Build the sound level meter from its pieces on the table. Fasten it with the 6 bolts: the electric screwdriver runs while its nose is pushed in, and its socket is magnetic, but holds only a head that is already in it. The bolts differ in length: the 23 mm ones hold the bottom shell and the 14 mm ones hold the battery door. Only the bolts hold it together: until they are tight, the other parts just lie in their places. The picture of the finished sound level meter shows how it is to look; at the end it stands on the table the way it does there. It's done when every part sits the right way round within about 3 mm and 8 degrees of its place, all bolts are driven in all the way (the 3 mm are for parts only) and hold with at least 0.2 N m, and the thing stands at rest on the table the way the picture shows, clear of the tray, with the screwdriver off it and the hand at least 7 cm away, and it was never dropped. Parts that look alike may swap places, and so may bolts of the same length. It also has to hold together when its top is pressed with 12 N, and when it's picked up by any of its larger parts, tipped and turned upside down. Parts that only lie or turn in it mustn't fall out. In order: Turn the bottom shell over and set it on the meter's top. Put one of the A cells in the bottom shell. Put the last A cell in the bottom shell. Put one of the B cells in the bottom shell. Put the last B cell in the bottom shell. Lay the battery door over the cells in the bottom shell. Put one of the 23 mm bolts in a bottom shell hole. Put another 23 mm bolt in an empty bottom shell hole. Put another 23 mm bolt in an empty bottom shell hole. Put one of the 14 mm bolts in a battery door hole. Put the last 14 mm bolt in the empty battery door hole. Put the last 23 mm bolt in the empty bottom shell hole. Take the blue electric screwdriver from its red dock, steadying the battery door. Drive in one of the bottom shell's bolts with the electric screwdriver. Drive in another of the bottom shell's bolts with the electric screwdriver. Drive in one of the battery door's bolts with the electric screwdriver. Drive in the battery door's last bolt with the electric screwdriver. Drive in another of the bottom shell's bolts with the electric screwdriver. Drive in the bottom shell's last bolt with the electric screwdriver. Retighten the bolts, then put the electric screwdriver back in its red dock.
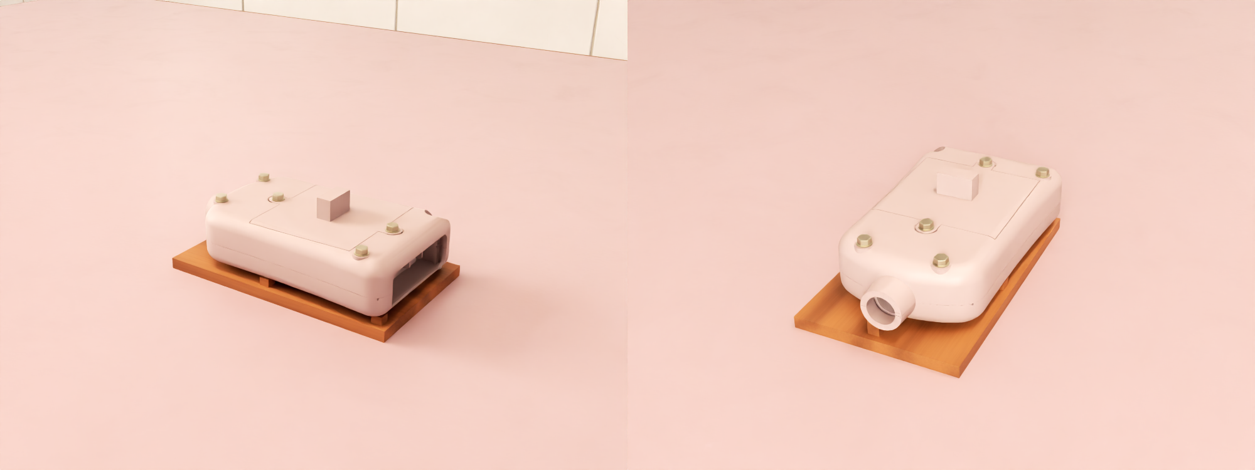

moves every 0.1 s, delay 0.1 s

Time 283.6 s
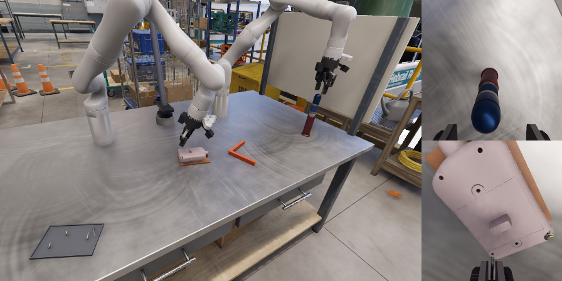C531 R477621443465593515468503405006e447497424 L642575505499600502503502400062e585482557

hold
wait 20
R500501500499500500500
R501503501498499500500
R501504501
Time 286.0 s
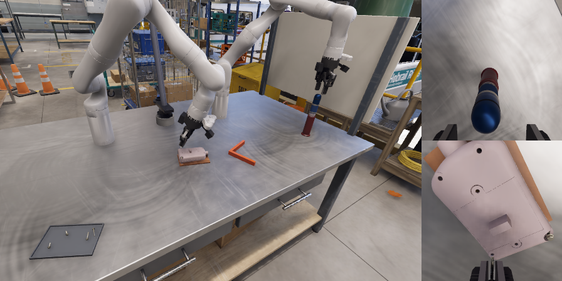C531 R477621443465593513469502405006e448497425 L642575505499600502503502400062e585482557

R500503501
R499502500
hold
R499502500
hold
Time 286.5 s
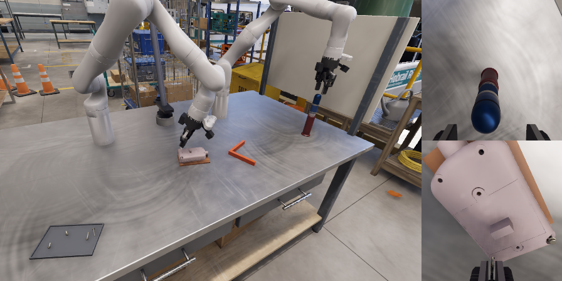C531 R477622443465593513469501405006e448498425 L642575505499600502503502400062e585482557

hold
R498502500
hold
R498502500500500501500
R500501500501500503500
R501501500502500506500
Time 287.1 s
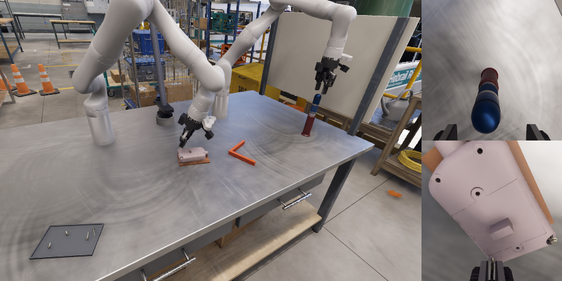C531 R477623443463592513469501405006e449499425 L642575505499600502503502400062e585482557

R502502500502500509500
R503502500503500510500
R503502499503500510500
R503502499503500509500
